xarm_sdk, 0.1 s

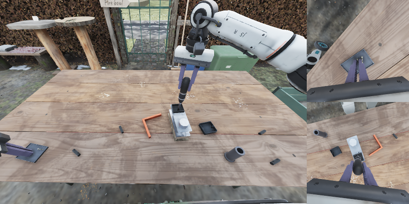R 529 -169 275, 0 0 -100, 42 91 0, 33. L 362 622 17, 10 -9 -99, 65 76 0, 8. Base. Head -3 46. Camera 150 -4 575, 69 -4 -72, -5 -100 0
right.set_servo_cartesian([529.0, -169.3, 275.1, -179.8, -0.1, 155.2])
right.set_gripper_position(220)
left.set_servo_cartesian([362.2, 622.4, 16.7, 180.0, 7.8, 139.4])
left.set_gripper_position(52)
base.move(0.0, 0.0, 0.0)
head.move(-2.9, 46.1)

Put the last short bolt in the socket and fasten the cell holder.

right.set_servo_cartesian([529.2, -169.4, 272.4, -180.1, -0.2, 155.1])
right.set_gripper_position(154)
left.set_servo_cartesian([362.5, 622.4, 16.7, 180.0, 7.8, 139.4])
left.set_gripper_position(79)
head.move(-2.8, 46.1)
